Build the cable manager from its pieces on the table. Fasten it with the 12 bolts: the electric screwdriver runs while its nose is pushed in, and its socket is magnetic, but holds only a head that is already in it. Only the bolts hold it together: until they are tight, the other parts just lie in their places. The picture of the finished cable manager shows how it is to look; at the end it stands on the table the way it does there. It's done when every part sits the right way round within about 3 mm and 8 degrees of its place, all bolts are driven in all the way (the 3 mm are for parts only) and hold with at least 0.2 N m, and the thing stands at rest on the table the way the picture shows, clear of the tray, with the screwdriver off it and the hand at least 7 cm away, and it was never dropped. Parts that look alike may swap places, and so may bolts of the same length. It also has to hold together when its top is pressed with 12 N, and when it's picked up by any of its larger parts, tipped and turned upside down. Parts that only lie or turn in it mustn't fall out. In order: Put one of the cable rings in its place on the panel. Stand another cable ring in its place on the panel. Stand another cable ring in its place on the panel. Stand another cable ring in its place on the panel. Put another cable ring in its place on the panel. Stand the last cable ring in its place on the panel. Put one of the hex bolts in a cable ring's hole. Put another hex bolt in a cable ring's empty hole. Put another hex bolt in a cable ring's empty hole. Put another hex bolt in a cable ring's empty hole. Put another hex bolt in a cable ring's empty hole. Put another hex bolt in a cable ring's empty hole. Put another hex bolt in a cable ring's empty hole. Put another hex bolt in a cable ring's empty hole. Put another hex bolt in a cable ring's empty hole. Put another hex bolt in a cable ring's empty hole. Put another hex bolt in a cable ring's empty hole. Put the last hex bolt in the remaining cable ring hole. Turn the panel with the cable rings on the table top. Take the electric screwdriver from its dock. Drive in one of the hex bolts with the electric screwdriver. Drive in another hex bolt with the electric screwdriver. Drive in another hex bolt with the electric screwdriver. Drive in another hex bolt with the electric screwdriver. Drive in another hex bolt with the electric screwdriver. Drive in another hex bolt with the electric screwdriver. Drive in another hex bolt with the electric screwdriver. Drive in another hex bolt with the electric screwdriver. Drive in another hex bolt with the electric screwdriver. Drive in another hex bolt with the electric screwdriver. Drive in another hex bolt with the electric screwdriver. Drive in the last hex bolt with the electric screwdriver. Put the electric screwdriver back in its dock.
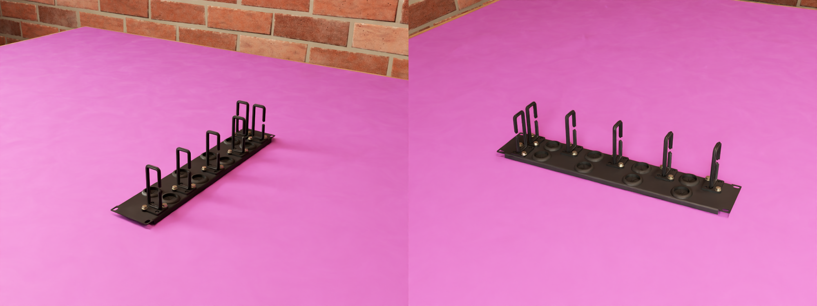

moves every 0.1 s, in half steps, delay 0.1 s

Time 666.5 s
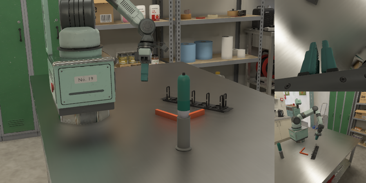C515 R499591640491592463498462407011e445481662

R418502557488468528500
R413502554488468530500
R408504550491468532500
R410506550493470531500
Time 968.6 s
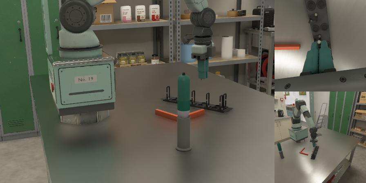C515 R566580597500600504564497577006e519460574

R581502445510504513500
R567514451508502511500
R546532467505500507500
R525552478503502506500
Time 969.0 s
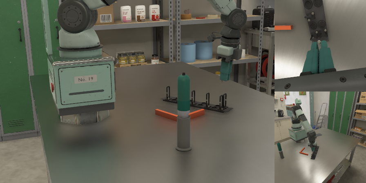C515 R582582586490599512565498576006e527473564

R510568488
R498578498
R495572505
R497562505
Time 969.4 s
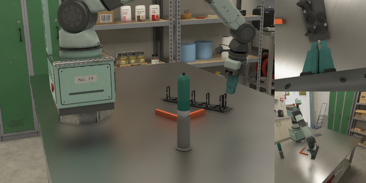C515 R583594584488598513566498575006e531482564

R500542502
R500526502502500500500
R501514504
hold
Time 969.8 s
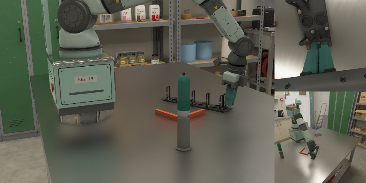C515 R583604585488598513566498575006e534489565

hold
hold
hold
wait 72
R498506502500498500500
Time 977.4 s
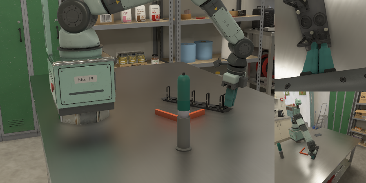C515 R583605585488598513566498575006e534489565

R497510505
R496508503
R500504500
R500504500
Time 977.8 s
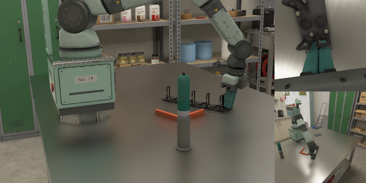C515 R583606586488598513565498576006e534490565

hold
hold
hold
R498506502
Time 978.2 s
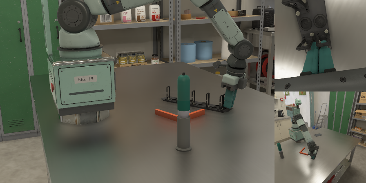C515 R583606586488598513565498576006e534490565

hold
hold
hold
R497506505
